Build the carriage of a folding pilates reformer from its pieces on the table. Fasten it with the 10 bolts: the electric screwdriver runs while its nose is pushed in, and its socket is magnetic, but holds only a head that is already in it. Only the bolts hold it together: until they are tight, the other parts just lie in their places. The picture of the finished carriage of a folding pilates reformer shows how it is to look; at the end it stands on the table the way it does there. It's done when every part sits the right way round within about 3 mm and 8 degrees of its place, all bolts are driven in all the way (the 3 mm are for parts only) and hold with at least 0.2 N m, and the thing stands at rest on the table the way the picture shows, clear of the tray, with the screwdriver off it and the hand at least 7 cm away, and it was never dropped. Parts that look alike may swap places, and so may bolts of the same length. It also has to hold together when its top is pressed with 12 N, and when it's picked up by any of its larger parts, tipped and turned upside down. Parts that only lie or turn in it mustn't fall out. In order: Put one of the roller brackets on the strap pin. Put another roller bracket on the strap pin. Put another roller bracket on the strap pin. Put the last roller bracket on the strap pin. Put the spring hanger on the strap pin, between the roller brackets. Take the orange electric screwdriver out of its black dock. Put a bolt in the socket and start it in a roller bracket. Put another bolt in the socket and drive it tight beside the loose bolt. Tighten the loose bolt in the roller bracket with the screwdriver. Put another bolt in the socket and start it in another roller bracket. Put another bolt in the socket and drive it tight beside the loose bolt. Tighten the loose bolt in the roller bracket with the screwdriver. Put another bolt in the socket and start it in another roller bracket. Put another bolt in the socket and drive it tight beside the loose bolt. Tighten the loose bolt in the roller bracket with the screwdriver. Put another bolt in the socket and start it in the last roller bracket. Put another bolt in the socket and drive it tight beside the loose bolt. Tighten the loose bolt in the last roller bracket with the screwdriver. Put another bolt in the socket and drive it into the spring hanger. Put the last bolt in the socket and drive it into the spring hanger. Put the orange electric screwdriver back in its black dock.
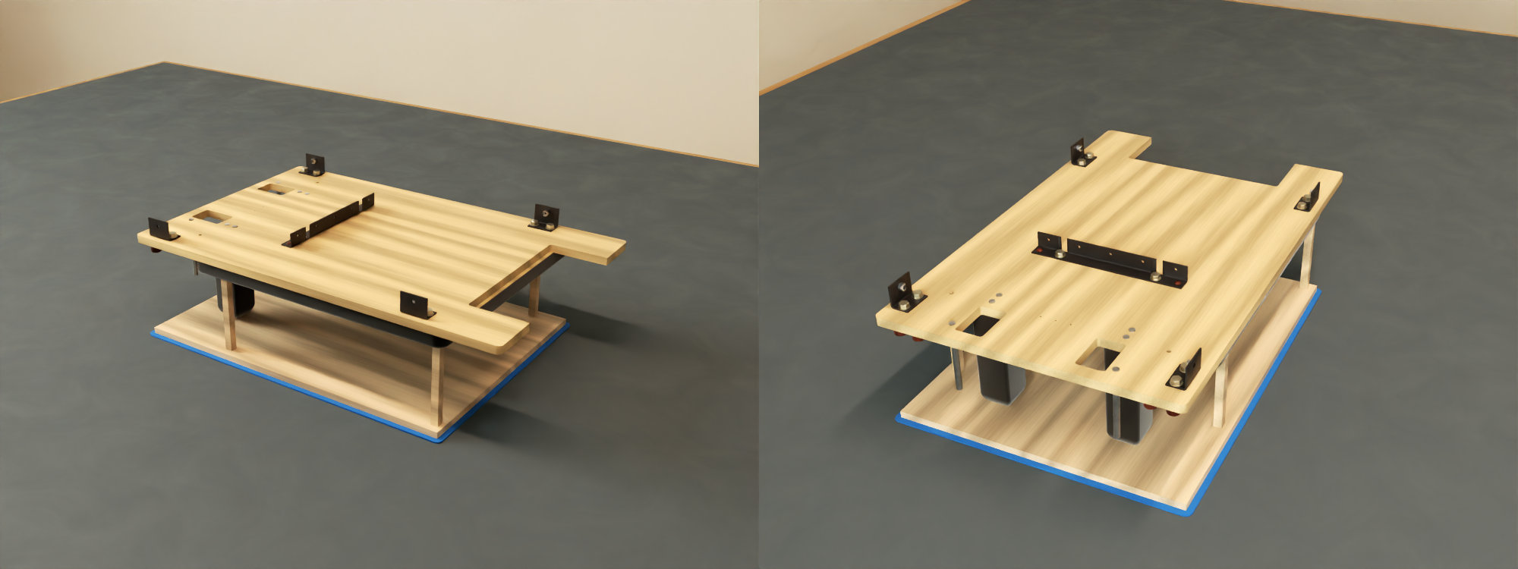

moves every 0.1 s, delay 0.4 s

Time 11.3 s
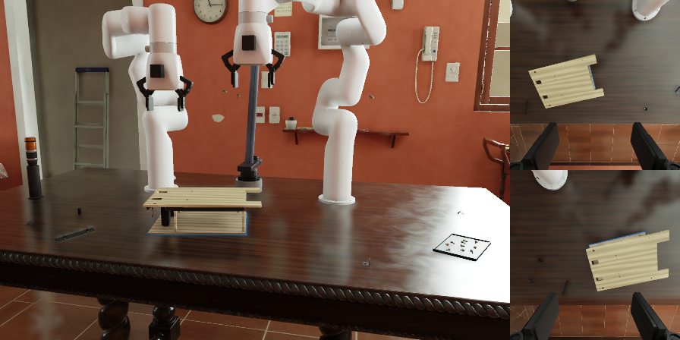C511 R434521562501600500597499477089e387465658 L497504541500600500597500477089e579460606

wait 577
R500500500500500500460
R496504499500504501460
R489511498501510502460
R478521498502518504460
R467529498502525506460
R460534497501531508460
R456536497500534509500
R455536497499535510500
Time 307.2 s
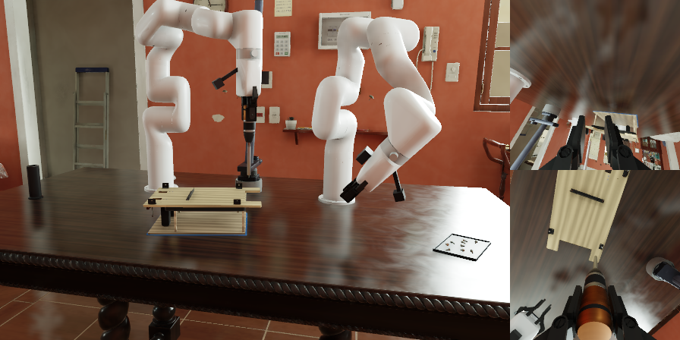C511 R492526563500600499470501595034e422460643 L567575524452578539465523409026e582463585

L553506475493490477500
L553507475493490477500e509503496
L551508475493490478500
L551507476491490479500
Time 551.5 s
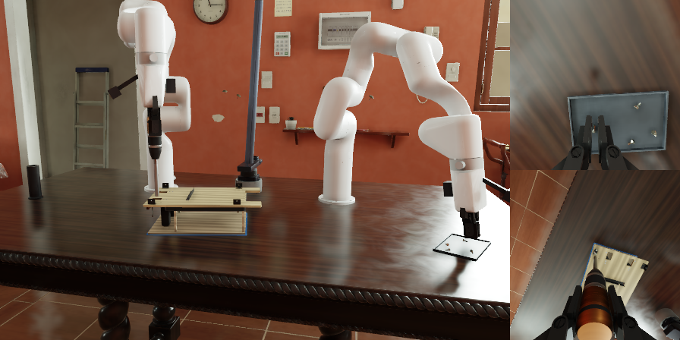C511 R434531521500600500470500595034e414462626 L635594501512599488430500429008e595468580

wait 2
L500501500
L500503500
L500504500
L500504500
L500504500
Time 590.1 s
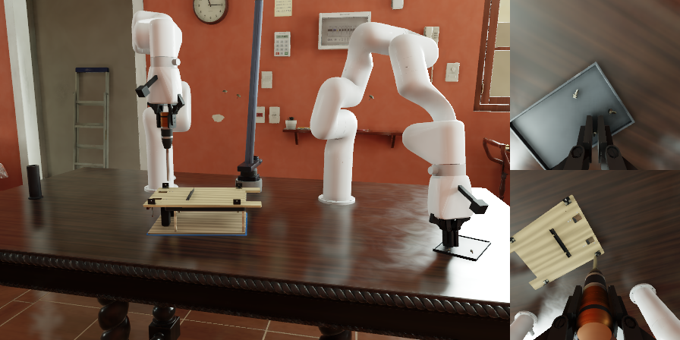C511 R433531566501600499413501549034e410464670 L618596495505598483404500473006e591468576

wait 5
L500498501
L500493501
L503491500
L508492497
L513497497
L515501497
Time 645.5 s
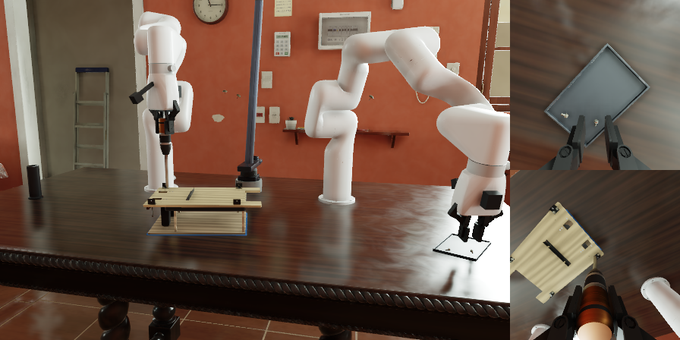C511 R432533565501600498425502566034e416465671 L627590489499599517600500505026e582477559

hold
hold
hold
hold
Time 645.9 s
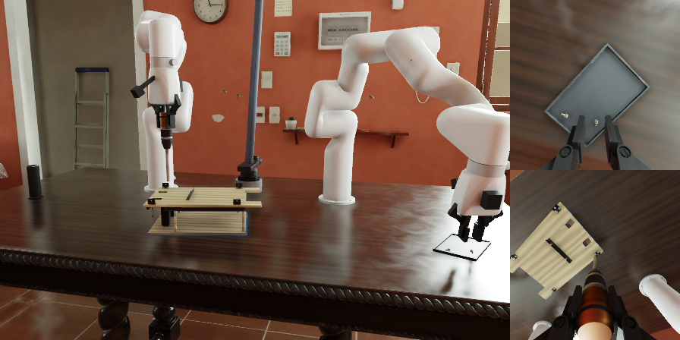C511 R433531566501600499425501566034e416465672 L627590489499599517600500505026e582477559

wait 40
L500501500500500500487
L501504500
L502509501500501500500
L501510501
L500509500
hold
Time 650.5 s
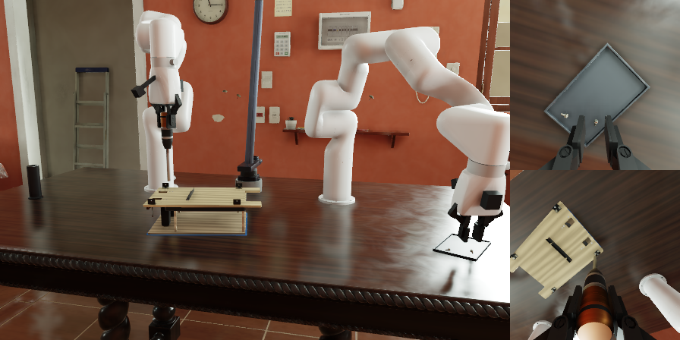C511 R433531566501600499425501566034e416465672 L628590488499599517600500505026e582477559

L500503500
hold
L500500500
hold
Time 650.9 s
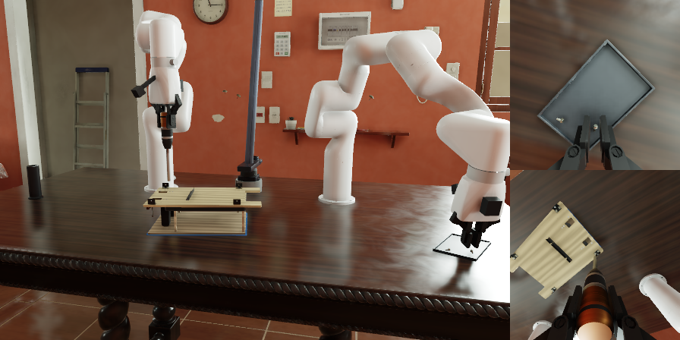C511 R433531566501600499425501566034e416465672 L628594489499598517600500504013e583478557

hold
L500502500
L500504500
L500506501
L500505501
L500505500
L500504500
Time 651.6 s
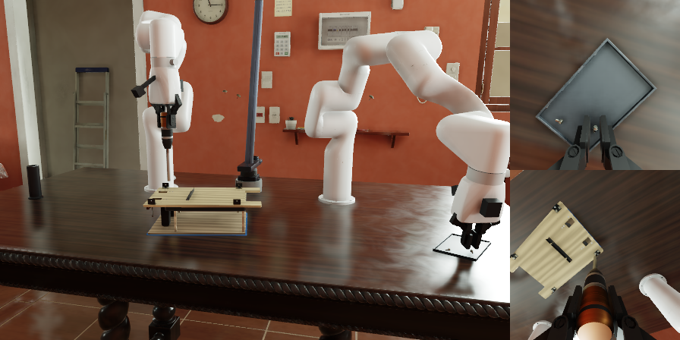C511 R433531566501600499425501566034e416465672 L628595489499599517600500504013e583479557

L500500500
hold
hold
hold
hold
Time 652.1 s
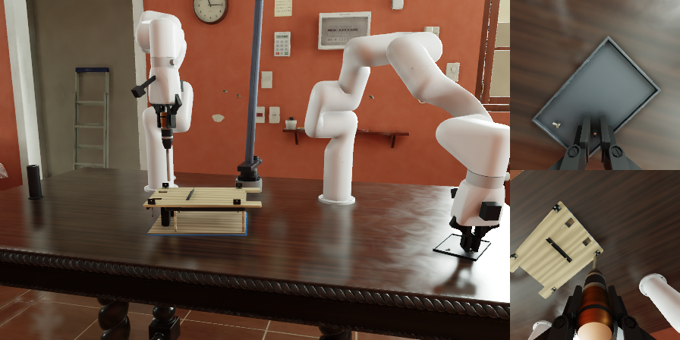C511 R433531566501600499425501566034e416465672 L628596489499599517600500504013e583479556

hold
hold
hold
L500500499500500500487
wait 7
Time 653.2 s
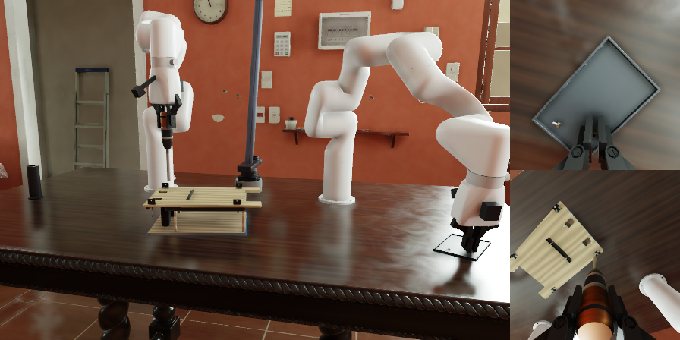C511 R433531566501600499425501566034e416465672 L628596489499599517600500504006e583479556

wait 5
L501499500
L501494501
L499490502
L495492504
L492500506
L495505505
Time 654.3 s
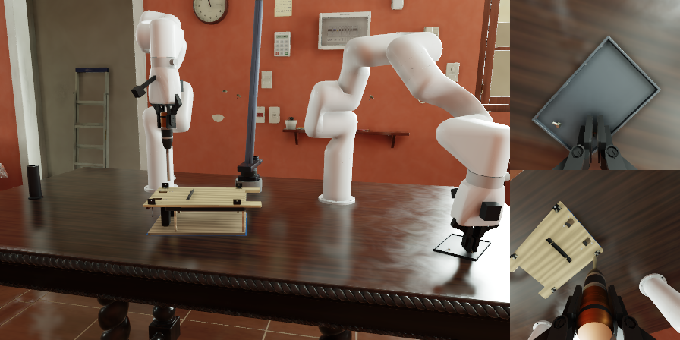C511 R433531566501600499425501566034e416465672 L628596489499598517600500504006e583479557

L499505502
L499504501
hold
hold
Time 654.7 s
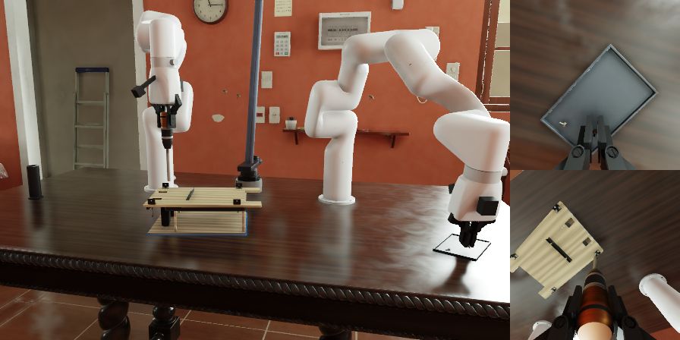C511 R433531566501600499425501566034e416465672 L626594491499598517600500504006e582477559

hold
hold
L500501500
L501503501
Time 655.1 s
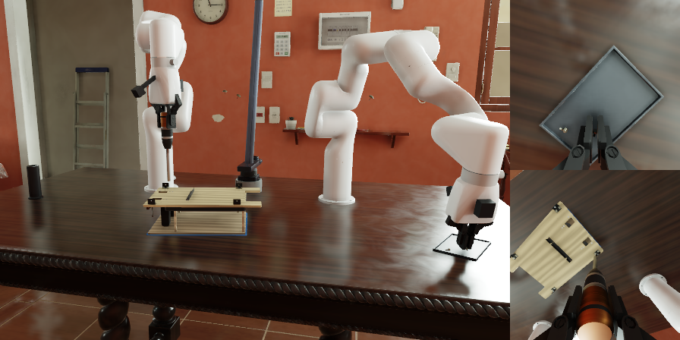C511 R433531566501600499425501566034e416465672 L626595491499599517600500504006e582477558

L500505501
L500505500
hold
L500500501
hold
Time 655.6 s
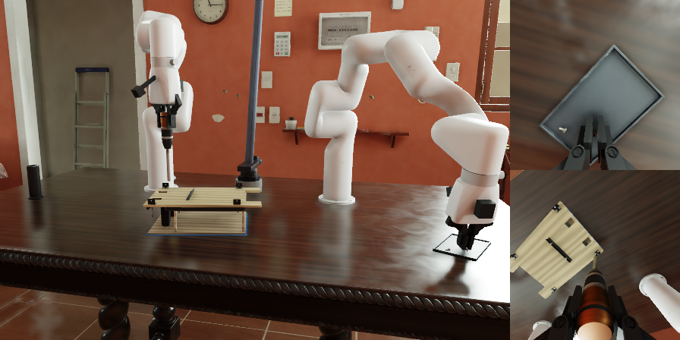C511 R433531566501600499425501566034e416465672 L626596491499599517600500504006e582477558

hold
hold
hold
hold
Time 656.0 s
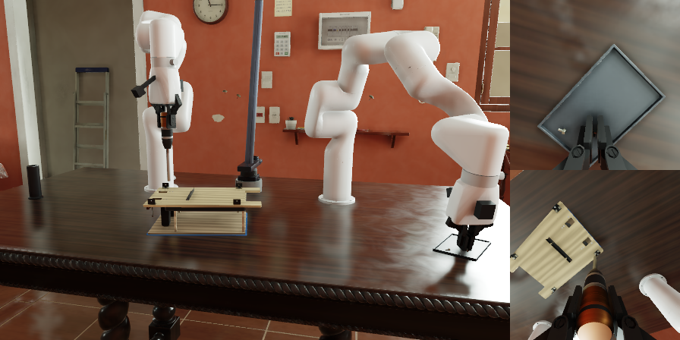C511 R433531566501600499425501566034e416465672 L626596491499599517600500504006e582477558

L500500499500500500514
L500500499500500500506
hold
hold
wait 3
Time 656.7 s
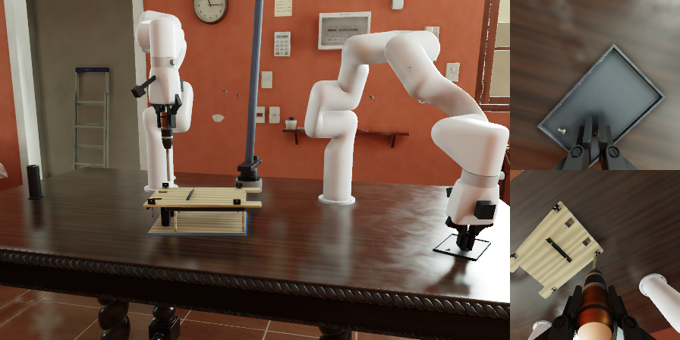C511 R433531566501600499425501566034e416465672 L626596491499599517600500504014e582477558

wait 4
L500497500
L500490500
L500484499500503501514
L500487498499510502500
L500494499498519503500
L499499499497528504500
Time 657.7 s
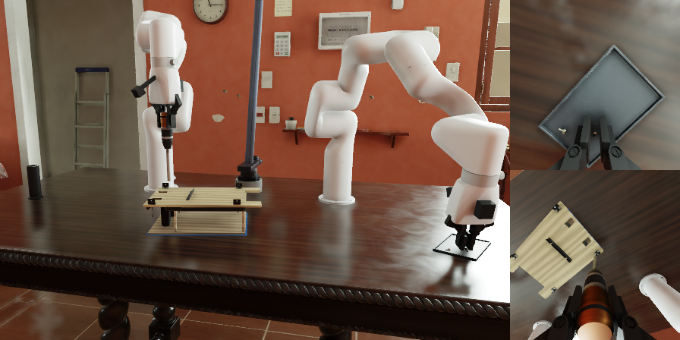C511 R433531566501600499425501566034e416465672 L626594491499599517600500504012e582477558

L499500498496535505500
L500501498496538505500
L500501497495541505500
L500500497495542505500
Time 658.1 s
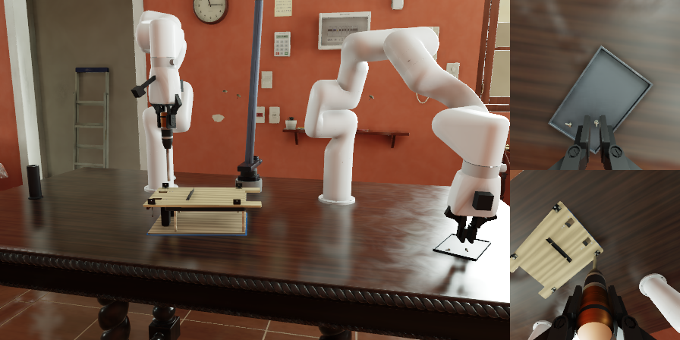C511 R433531566501600499425501566034e416465672 L626591490499599515598504478012e582475561

L500501498495541504500
L500500497495541503500
L500500497495542502500
L500500497495542502500
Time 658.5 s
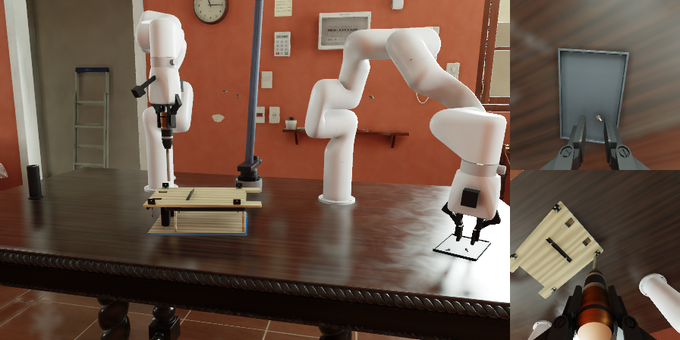C511 R433531566501600499425501566034e416465672 L626591489499600509569508428026e585474564

L500500497494543501500
L500500498495542501500e509497509
L499500498495541500500
L500499497495542499500
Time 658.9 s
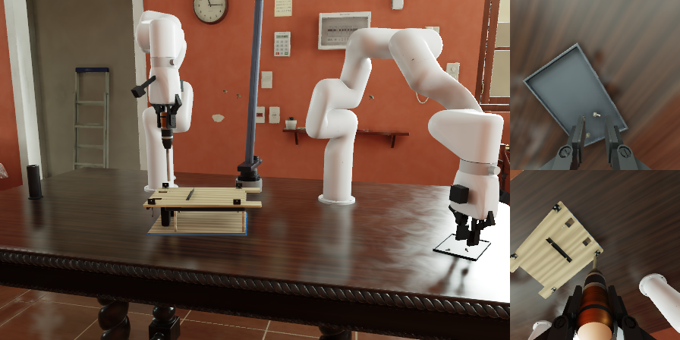C511 R433531566501600499425501566034e416465672 L625591488499600503516503401026e587473566

L500499497495542498500
L501500497494542498500
L500500498494542497500
L499500498495542497500
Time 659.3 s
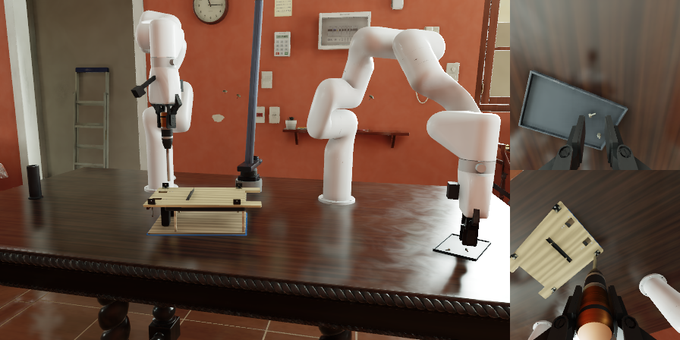C511 R433531566501600499425501566034e416465672 L625591487498600497456496410026e591472569

L499499496495540496500
L501500497495538496500
L498500498496533496500
L500499498497526496500
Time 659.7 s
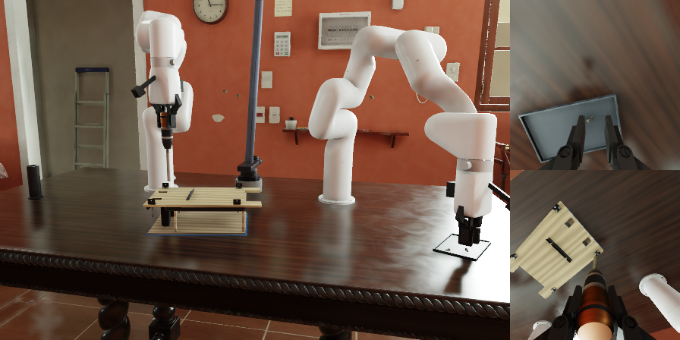C511 R433531566501600499425501566034e416465672 L624591486498599490413493451026e593471572

L501499498497521497500
L501501500498515498500e507501504
L501500500499509499500
L499500500499504499500
